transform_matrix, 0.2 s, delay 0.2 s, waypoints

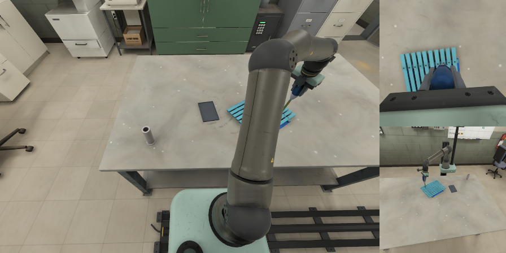R 553 -390 182, 13 -23 -97, -87 -49 0, 33. Base. Camera 5 149 674, 57 -1 -82, -2 -100 0
matrix: 0.471 -0.873 0.127 0.553 -0.843 -0.488 -0.227 -0.390 0.260 0.000 -0.965 0.182; gripper: 0.033
base: 0.000 0.000 0.000

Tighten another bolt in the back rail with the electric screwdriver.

matrix: 0.471 -0.872 0.131 0.553 -0.843 -0.489 -0.222 -0.391 0.258 -0.006 -0.966 0.180; gripper: 0.024
base: 0.000 0.001 0.000
